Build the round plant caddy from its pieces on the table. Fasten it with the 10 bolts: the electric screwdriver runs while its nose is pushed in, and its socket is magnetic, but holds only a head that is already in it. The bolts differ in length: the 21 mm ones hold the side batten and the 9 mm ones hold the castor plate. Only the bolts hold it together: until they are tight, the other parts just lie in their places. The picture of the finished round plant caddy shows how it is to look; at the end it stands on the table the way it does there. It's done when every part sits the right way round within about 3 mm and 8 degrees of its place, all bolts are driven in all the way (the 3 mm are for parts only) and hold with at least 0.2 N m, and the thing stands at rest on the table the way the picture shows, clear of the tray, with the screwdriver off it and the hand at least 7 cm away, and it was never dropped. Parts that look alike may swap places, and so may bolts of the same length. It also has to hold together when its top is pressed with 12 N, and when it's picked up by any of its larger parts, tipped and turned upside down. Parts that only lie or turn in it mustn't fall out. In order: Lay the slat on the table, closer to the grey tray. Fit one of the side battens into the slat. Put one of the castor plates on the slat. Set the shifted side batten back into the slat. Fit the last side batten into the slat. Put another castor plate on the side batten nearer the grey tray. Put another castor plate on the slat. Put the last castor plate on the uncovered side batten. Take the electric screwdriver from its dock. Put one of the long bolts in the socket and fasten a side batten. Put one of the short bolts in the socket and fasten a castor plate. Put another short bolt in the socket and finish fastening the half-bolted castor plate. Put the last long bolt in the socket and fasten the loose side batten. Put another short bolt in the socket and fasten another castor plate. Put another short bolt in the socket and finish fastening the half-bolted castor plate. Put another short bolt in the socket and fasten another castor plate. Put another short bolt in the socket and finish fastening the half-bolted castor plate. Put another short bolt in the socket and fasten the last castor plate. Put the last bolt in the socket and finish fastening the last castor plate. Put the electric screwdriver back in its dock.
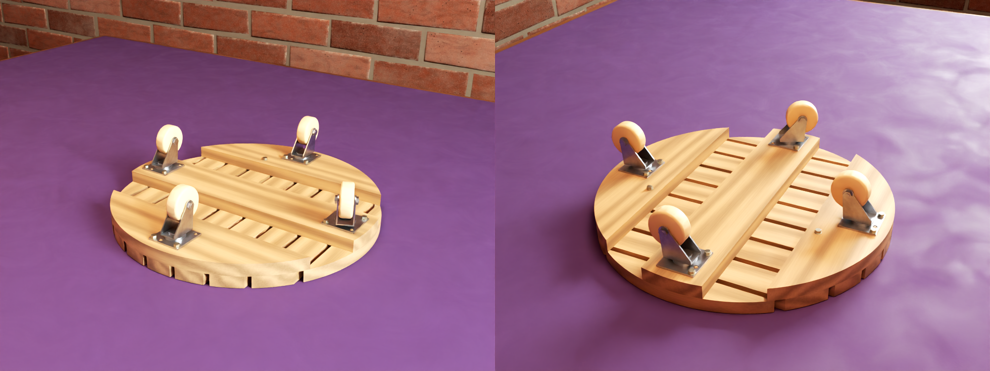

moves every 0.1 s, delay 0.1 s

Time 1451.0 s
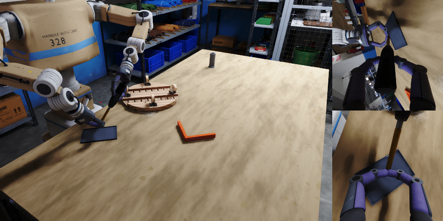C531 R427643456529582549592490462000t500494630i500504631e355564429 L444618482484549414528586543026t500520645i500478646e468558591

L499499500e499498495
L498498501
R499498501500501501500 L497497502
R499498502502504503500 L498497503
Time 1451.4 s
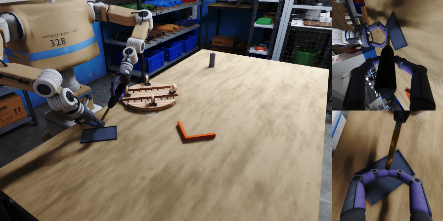C531 R427643456529582549592490462000t500494630i500504631e354564429 L443618482484549414528585543026t500520645i500478646e467557590

R499499502503508504500
R499499502503509505500 L499498502
R499498501503508505500 L499498501500500501500
R499498501502505503500 L499498501503496505500
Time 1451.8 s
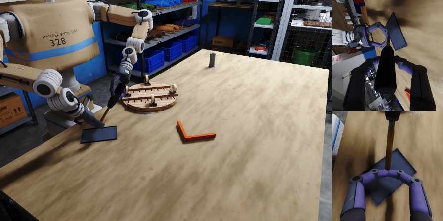C531 R427643456529582549588498452000t500494630i500504631e354565429 L443618482484549414528586543026t500520645i500478646e467557591

L499498500504494507500
L499498501500500501500
Ri500493494 L500498501496506493500
L501499501493508489500
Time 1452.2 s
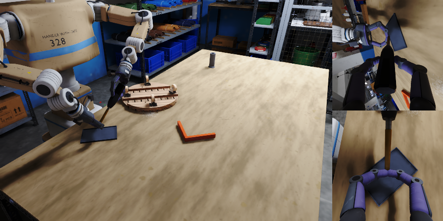C531 R427643456529582549586500449000t500494630i500504631e354565429 L443618482484550415525585546026t500520645i500478646e467557590

L500499502493508490500
L500499502496505494500
hold
L499498501
